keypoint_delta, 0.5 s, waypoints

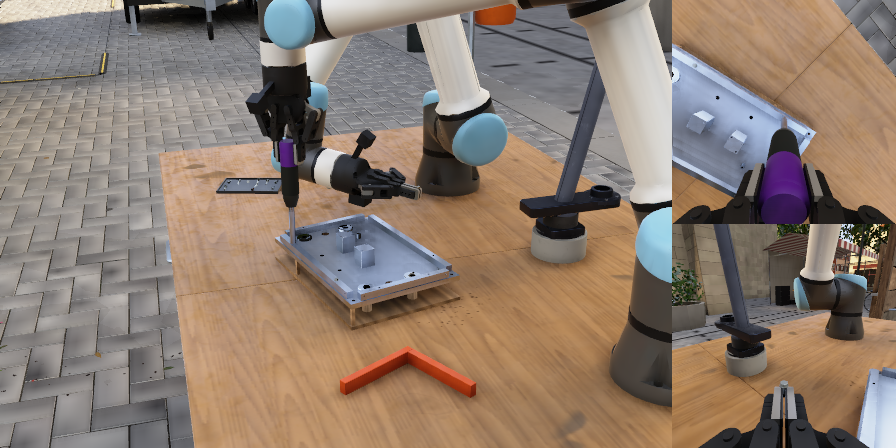R 118 519 1424, 85 12 -51, -51 1 -86, 1. L -96 399 1327, 0 100 0, -85 0 52, 31. Camera 1393, -1 38 93, 100 4 0

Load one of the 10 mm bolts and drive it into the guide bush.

R503501498497498494501498502 L501505500526501484473501516
